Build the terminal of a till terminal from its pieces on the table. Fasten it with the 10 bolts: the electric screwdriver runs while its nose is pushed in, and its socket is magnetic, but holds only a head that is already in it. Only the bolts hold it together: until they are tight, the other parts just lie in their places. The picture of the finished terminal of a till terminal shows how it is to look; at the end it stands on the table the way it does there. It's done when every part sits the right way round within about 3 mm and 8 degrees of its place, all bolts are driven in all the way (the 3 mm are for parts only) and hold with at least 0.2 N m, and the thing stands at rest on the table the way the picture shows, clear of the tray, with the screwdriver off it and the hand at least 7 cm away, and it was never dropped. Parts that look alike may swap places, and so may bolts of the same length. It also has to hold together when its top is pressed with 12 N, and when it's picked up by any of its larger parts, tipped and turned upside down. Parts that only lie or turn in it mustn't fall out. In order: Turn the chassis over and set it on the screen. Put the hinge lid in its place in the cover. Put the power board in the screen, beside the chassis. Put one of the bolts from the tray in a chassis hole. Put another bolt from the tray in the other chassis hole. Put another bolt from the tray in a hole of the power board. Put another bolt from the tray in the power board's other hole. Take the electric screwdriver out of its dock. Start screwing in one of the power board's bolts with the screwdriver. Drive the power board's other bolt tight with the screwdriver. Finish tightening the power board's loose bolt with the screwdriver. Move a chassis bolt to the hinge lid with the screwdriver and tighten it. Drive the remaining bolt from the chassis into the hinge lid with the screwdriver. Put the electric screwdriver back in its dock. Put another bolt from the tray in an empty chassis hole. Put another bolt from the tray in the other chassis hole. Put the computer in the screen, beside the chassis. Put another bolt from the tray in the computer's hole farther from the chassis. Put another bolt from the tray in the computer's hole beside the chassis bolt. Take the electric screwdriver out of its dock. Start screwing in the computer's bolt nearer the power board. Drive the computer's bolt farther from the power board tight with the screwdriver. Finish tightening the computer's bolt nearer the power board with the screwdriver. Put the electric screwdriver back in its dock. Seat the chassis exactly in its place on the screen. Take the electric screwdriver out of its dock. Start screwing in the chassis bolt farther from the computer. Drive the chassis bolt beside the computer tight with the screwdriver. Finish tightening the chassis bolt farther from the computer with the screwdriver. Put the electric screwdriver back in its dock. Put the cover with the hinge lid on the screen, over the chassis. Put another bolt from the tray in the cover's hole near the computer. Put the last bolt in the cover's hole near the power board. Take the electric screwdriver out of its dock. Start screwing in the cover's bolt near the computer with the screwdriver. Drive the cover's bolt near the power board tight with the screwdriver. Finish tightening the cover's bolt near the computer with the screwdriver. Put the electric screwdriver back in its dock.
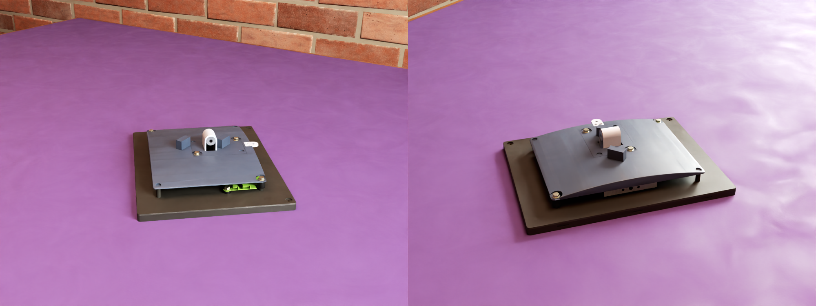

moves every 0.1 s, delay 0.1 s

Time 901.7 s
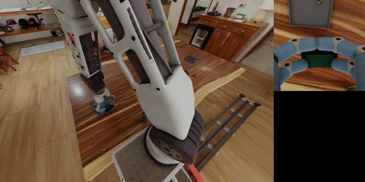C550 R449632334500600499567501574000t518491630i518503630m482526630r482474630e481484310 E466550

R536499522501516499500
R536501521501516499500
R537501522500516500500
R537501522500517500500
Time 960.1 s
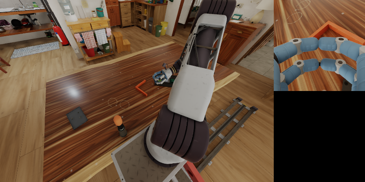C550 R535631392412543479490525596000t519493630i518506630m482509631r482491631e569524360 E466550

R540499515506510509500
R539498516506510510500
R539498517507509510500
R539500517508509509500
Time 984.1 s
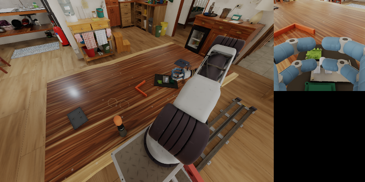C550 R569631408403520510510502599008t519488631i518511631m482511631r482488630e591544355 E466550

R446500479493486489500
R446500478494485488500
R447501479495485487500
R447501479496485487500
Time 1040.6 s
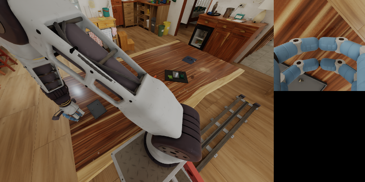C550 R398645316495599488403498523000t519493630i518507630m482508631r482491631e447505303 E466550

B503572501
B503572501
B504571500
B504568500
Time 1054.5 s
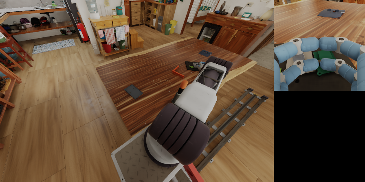C550 R675641464538516591592500461000t519493630i518507630m482508631r482491631e600574352 E466550

hold
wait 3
R500501500
R499504501
R499506501
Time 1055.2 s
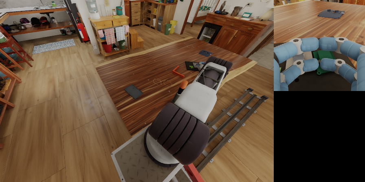C550 R675642464538516591592499461000t519493630i518507630m482508631r482491631e600574352 E466550

R500508500
R501507499
R500506499
hold
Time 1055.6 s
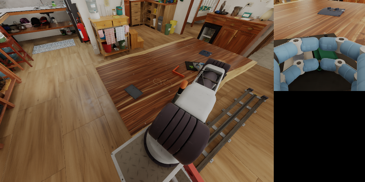C550 R675645464538516591592499461000t519493630i518507630m482508631r482491631e600577352 E466550

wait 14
R500501500
R500502500
hold
hold
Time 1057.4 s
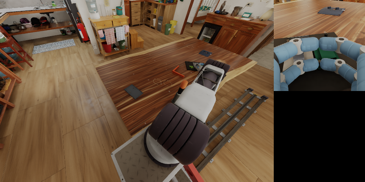C550 R675645464538516591592499461000t519493630i518507630m482508631r482491631e600578352 E466550

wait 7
R500501500
hold
hold
hold
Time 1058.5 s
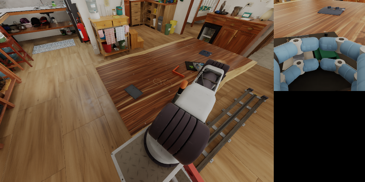C550 R675646464538516591592499461000t519493630i518507630m482508631r482491631e600578352 E466550

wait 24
R500501500
hold
R500502500
hold
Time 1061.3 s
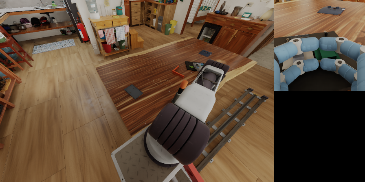C550 R675646464538515591592499461000t519493630i518507630m482508631r482491631e600579352 E466550

hold
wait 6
R500501500
R500502500
hold
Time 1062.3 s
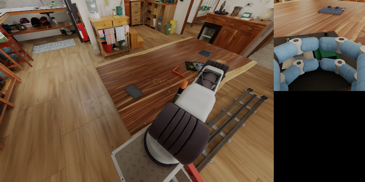C550 R675646464538516591592499461000t519493630i518507630m482508631r482491631e600579352 E466550

hold
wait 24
R501498500
R501495500
R501493499
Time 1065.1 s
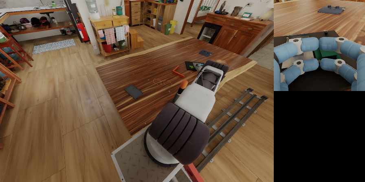C550 R675646464538516591592499461000t519493630i518507630m482508631r482491631e600579352 E466550

R500491499
R500491500e501493497
R500492501
R500493500
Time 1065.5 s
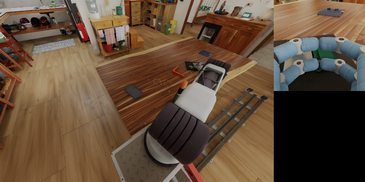C550 R675644464538516591592499461000t519493630i518507630m482508631r482491631e600577352 E466550

hold
R500498500
hold
hold
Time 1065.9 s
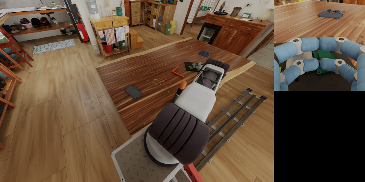C550 R674644465538516591592499461000t519493630i518507630m482508631r482491631e600577353 E466550

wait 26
R500500500498500501500
R501499501496500501500
R501499501495499502500
R500499502496499502500
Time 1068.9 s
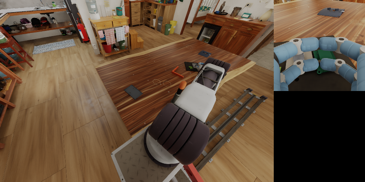C550 R675644465538518591592499461000t519493630i518507630m482508631r482491631e600576353 E466550

R500499501497500501500
hold
hold
hold
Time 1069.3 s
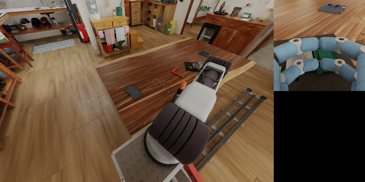C550 R675644465537523590592498462000t519493630i518507630m482508631r482491631e600574353 E466550

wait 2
R500502500
R499505501
R499508501
R500508500
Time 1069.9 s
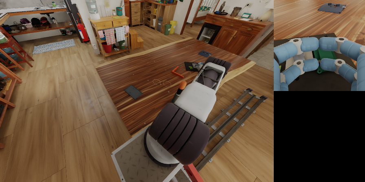C550 R674645466537523590592499462000t519493630i518507630m482508631r482491631e599576353 E466550

R501507499e500505502
hold
hold
hold
